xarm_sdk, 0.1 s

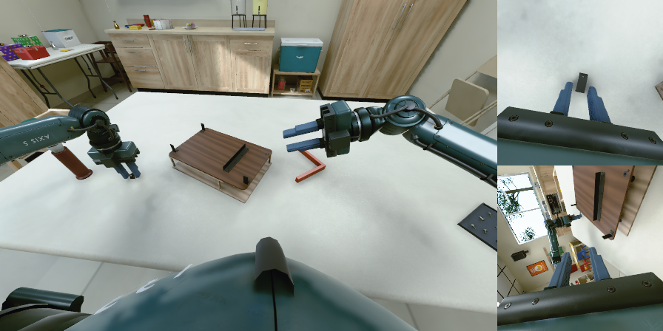R 436 -56 206, 0 93 -35, 0 -35 -93, 32. L 448 450 18, 1 0 -100, 22 -98 0, 27. Base. Head 6 45. Camera 110 9 441, 70 7 -71, 10 -99 0
right.set_servo_cartesian([435.8, -55.7, 206.3, -110.8, -0.3, 0.1])
right.set_gripper_position(245)
left.set_servo_cartesian([448.4, 449.7, 17.5, 180.0, -0.3, 12.6])
left.set_gripper_position(211)
base.move(0.0, 0.0, 0.0)
head.move(6.0, 44.9)

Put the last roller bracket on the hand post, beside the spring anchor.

left.set_servo_cartesian([448.3, 449.7, 17.7, 180.0, -0.3, 12.6])
left.set_gripper_position(173)
base.move(0.0, -0.1, 0.0)
head.move(6.2, 45.1)
